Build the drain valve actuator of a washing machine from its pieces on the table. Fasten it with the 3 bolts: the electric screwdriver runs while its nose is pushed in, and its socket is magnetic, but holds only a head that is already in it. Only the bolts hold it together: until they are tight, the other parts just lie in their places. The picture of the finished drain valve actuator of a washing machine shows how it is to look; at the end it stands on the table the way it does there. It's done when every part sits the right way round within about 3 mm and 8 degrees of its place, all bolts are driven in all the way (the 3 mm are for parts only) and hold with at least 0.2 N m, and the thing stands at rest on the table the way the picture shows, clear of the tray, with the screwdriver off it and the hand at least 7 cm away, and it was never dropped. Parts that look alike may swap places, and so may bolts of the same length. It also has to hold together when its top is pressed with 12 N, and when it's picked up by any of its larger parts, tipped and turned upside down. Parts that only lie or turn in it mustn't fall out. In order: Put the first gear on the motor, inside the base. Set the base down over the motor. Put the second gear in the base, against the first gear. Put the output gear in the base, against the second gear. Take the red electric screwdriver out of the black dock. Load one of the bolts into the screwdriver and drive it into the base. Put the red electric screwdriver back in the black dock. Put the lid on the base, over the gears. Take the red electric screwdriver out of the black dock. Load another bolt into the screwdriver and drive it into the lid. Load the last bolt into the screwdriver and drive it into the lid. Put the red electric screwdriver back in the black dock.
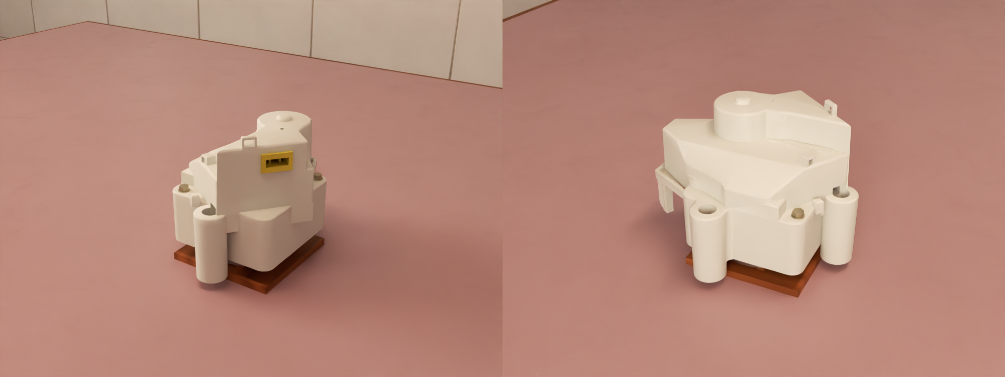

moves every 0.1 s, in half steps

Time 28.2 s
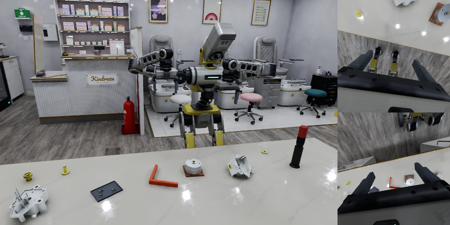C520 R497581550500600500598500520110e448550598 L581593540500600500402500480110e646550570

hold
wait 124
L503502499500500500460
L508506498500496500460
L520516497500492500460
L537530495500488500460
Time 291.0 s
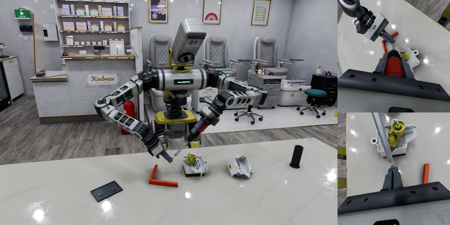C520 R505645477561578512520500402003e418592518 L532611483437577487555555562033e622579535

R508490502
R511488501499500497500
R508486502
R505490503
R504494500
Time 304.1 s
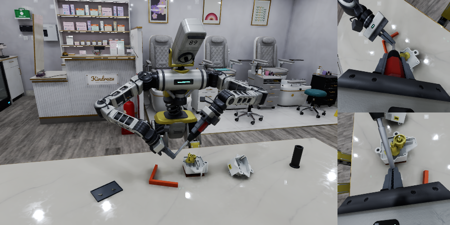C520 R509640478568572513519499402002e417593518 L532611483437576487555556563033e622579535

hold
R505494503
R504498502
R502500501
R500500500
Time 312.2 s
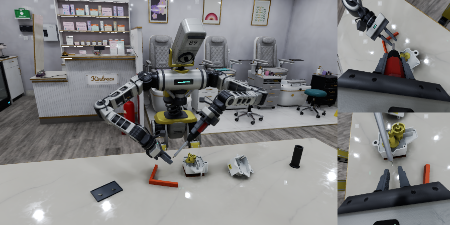C520 R505646478568572513520499402024e416594520 L532611483437576487555556562033e622579535

R500500500500500500486 L502498501
R494494499 L506492501
R488486498 L512482502
R473470495 L517462502500500496500
R459454492 L519440503502500492500
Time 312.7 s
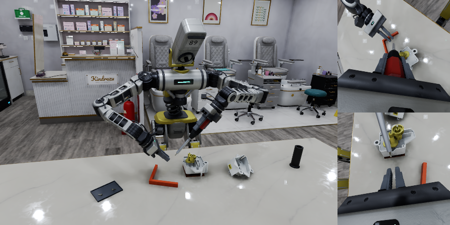C520 R500641477568572513519499402010e414593521 L535606483438578487556554563033e623577536

R444440490 L516420500503500486500
R436432488 L509408496504500480500
R436436488 L503406495503500477500
R443444488 L502418496503500477500
R462460491 L503444495504500475500
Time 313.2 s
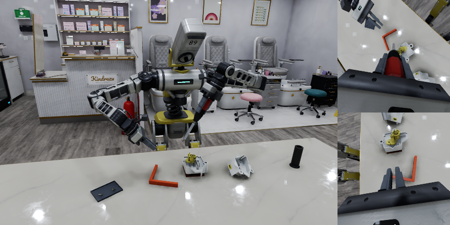C520 R484624473568572513519499402010e407584526 L537583483455589491566540564033e617560530

R478476495 L506470492507500470500
R488488498 L507494490507500465500
L507508490507500465500
L508524493507500465500
L508536493507500465500
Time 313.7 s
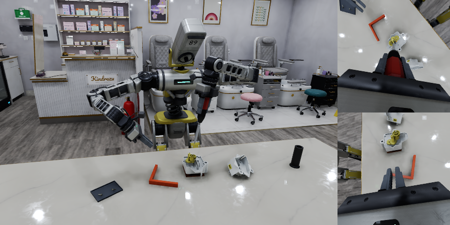C520 R482622473568572513520499402010e406583527 L539585480487599498574512566033e603549525

L506534494504500471500
L505524496504500480500
L503510499501500489500
hold
L500498500
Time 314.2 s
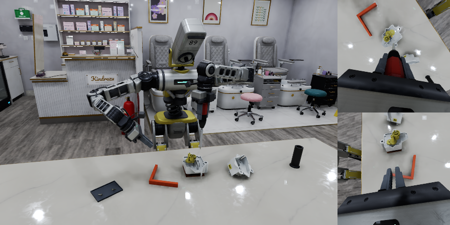C520 R482622473568572513520499402010e406583527 L540590479500600500575500566033e596549522

hold
hold
hold
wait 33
L502500501
L502510501
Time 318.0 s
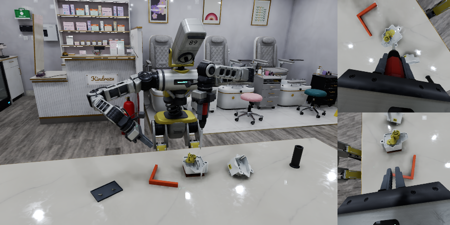C520 R482622473568572513520499402010e406583527 L540591479500600500575501566033e597549522

L503522504
L503540504
L502554501
L498556499
L497548501
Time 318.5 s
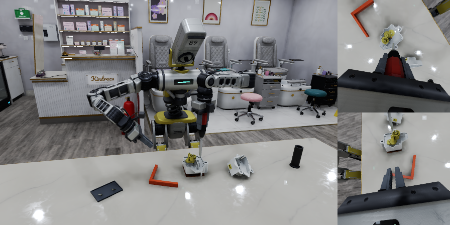C520 R482622473568572513520499402010e406583527 L540603480500600500575500566033e599555522

L499534502
L500524500
L500516500
L502510501
L502506501
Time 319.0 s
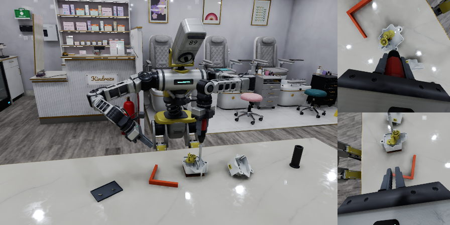C520 R482622473568572513520499402010e406583527 L540609480500600500575500566033e599558522

L500504500
L500504500
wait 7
L500504500
hold
hold
hold
L503502499
L501502498
L498502499
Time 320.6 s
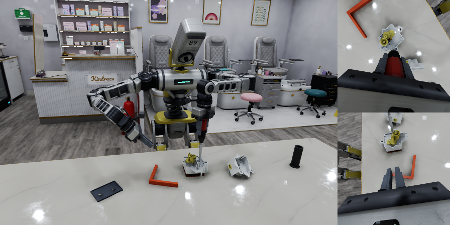C520 R482622473568572513520499402010e406583527 L540609480499600500575501566033e599558522

L496502500500500500500
L497502501
L500502504
hold
L501502503
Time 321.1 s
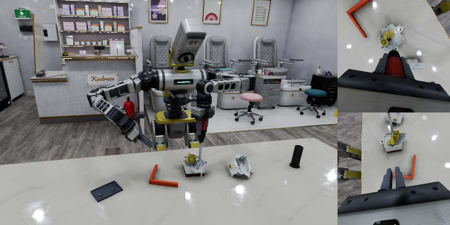C520 R482622473568572513520499402010e406583527 L540609480500600499575501566033e600558522

L502502501
L503500499
L503502499
L503502499
L502500496
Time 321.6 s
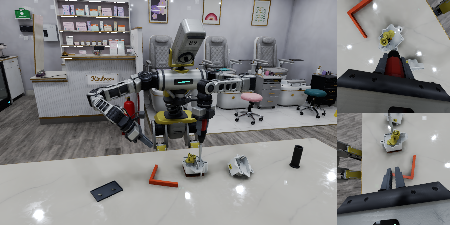C520 R482622473568572513520499402010e406583527 L541609480499600500575501566033e600558522

L500500496
L499502497
L496502498
L496500498
L496500498
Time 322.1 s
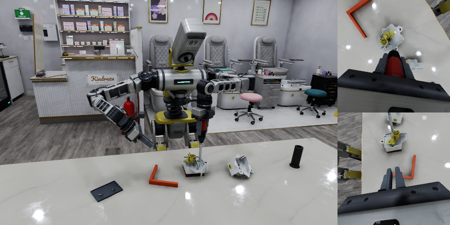C520 R482622473568572513520499402010e406583527 L540609480500600501575500566033e599558521

L496500500
hold
L496502503
hold
L498500504
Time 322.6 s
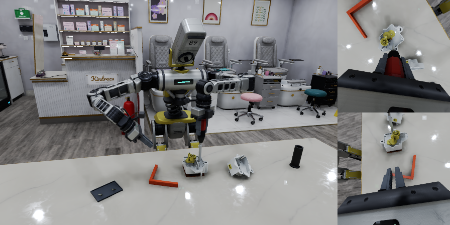C520 R482622473568572513520499402010e406583527 L540609480500600500575500566033e599558521

L498500504
L500502504
L503502504
hold
L504500502
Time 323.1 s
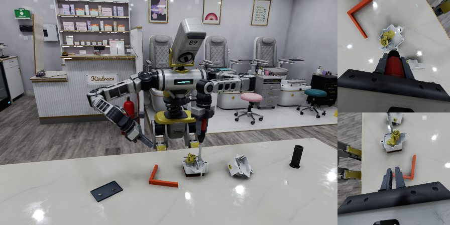C520 R482622473568572513520499402010e406583527 L540609480499600499575501566033e600558522

L504502505
L504502502
L504500500
hold
L504502497
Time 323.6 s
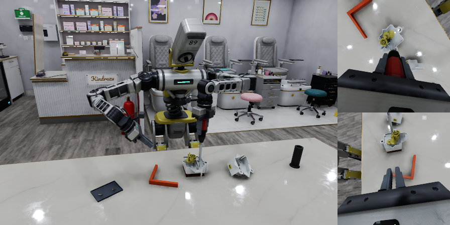C520 R482622473568572513520499402010e406583527 L541609480498600499575502566033e601558522

hold
L504502497
L504500497
L502500496
L501502494
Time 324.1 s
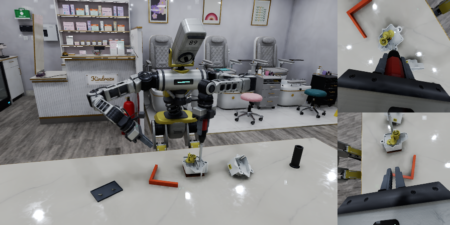C520 R482622473568572513520499402010e406583527 L541609480498600500575501566033e600559522

hold
L497500496
hold
L497500496
L497502496
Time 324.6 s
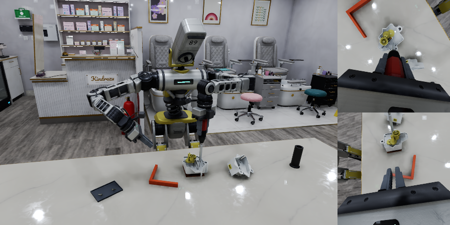C520 R482622473568572513520499402010e406583527 L541609479500600501575500566033e599558521

L495500497
L496500500
L496502500
L497502501
L496500503
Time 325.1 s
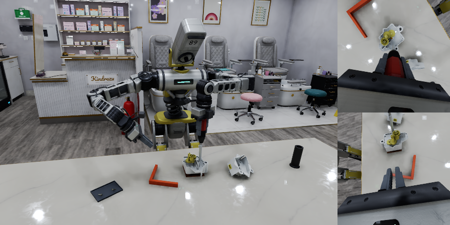C520 R482622473568572513520499402010e406583527 L540609479500600500575500566033e598558521

L496500503
L496502503
L496502503
L495500504
hold
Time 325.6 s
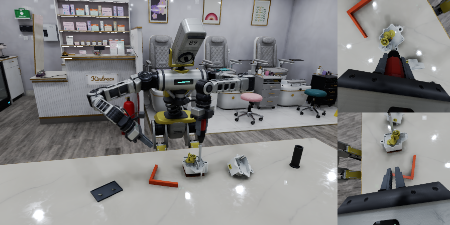C520 R482622473568572513520499402010e406583527 L539609480500600499575500566033e598558521

L500502504
hold
L503502504
L503502504
L505500503
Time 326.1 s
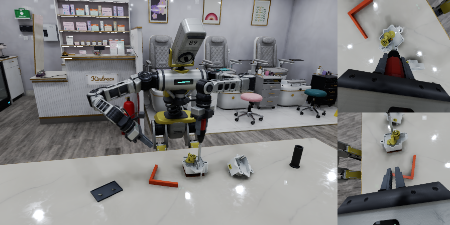C520 R482622473568572513520499402010e406583527 L539609480499600499575502566033e600558522

hold
L503502504
L503502504
L504502502
L504500500
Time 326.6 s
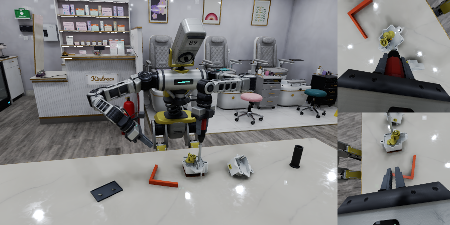C520 R482622473568572513520499402010e406583527 L540609481498600499575502566033e600558522

L506502501
hold
L499500497
hold
hold
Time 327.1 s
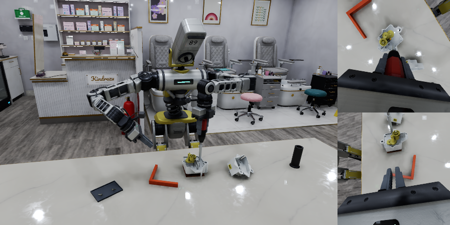C520 R482622473568572513520499402010e406583527 L540609481499600500575500566033e600558522

hold
L500502500
L501502498
L504500497
L505502496
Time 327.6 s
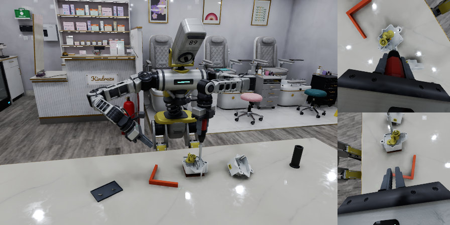C520 R482622473568572513520499402010e406583527 L541609480499600500575501566033e600559522

hold
L502500496
L500500496
L500502496
L497502496
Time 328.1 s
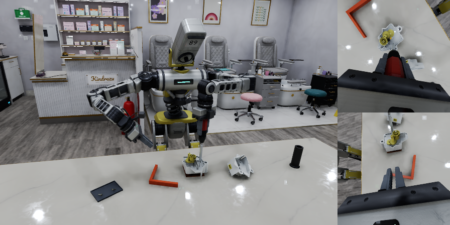C520 R482622473568572513520499402010e406583527 L541609480499600501575500566033e600559522

hold
L497500496
hold
L496500498
L496500498
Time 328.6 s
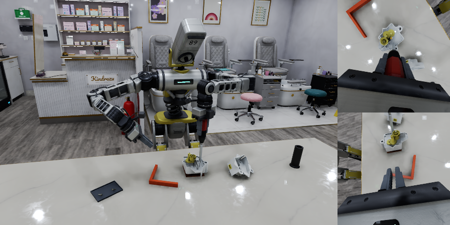C520 R482622473568572513520499402010e406583527 L541609479500600501575500566033e599558521

L496502498
L497502501
L496500503
hold
L496502503
